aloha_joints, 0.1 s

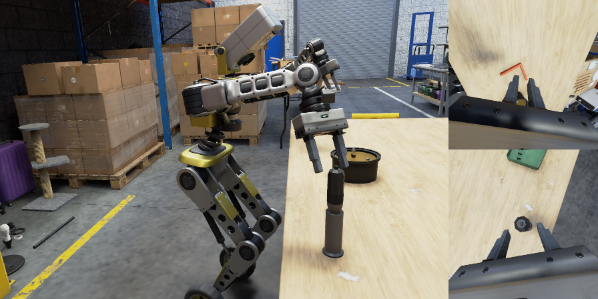R joints 111 66 -101 75 -106 83 -127, 534 -531 210, 34 -33 -88, -70 -71 0, 56. L joints 105 72 -70 121 -88 100 -41, 407 299 275, 43 0 -90, 90 0 43, 19. Torso joints 304. Base. Camera 649 -1258 467, -44 85 -28, 89 45 -6
[1.825, 1.251, -1.229, 2.108, -1.538, 1.742, -0.718, 0.17, 1.931, 1.150, -1.759, 1.307, -1.855, 1.448, -2.218, 0.51, 0.304, 0.000, 0.000, 0.000]

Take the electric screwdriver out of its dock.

[1.824, 1.250, -1.229, 2.107, -1.537, 1.742, -0.718, 0.17, 1.930, 1.148, -1.760, 1.304, -1.854, 1.447, -2.218, 0.51, 0.304, 0.000, 0.000, 0.000]
